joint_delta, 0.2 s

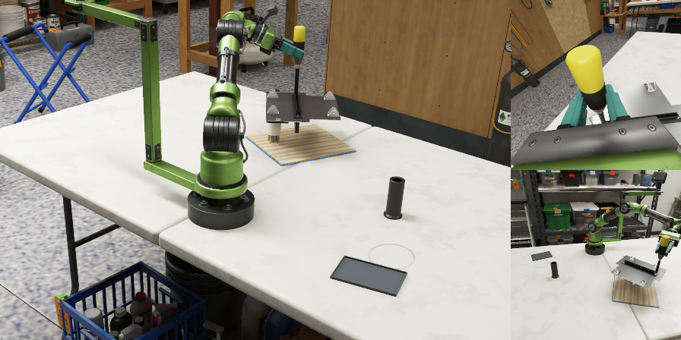R joints -38 49 2 54 -100 102 -111, 564 201 1031, 59 -70 -40, -76 -65 1, 35. Camera -1131 -1054 1618, 69 58 -43, 65 -76 3

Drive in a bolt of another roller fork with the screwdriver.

R520484505486497496468490
